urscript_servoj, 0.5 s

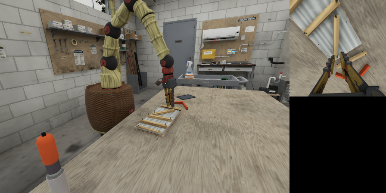R joints 3 17 24 113 18 22 -71, 517 5 830, 9 11 -99, -78 62 0, 20. Torso joints 174. Base. Camera 712 -817 1141, -41 86 -29, 91 42 -3
servoj([0.0567, 0.2906, 0.4247, 1.9752, 0.3123, 0.3848, -1.2434])
rq_move(217)
set_torso([0.174])
set_base([0.000, 0.000, 0.0000])

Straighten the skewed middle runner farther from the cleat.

servoj([0.0528, 0.2542, 0.3693, 2.0227, 0.1185, 0.4332, -0.7875])
rq_move(211)
